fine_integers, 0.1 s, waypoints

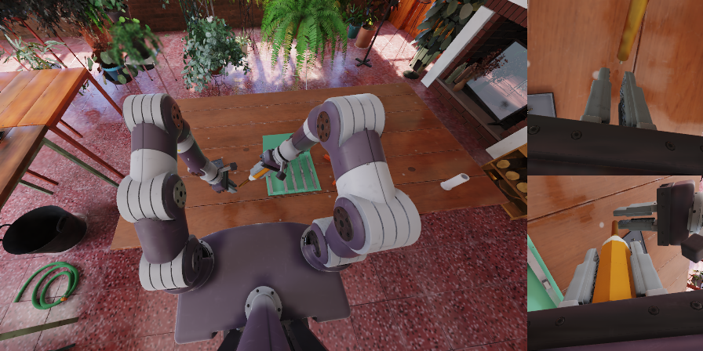R 373 -27 954, 0 65 -76, 1 76 65, 35. L 373 89 842, -1 -41 -91, -100 0 1, 15. Base. Camera 9 -8 1571, 49 -6 -87, -12 -99 0
37262,-2696,95439,-100,-29428,-10842,3518,37254,8858,84189,19826,-19860,4133,1500,0,0,0

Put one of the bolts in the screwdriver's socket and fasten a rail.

37635,-3325,95914,-129,-29495,-10663,2518,37329,9162,83815,19581,-20189,4182,1000,-38,40,4
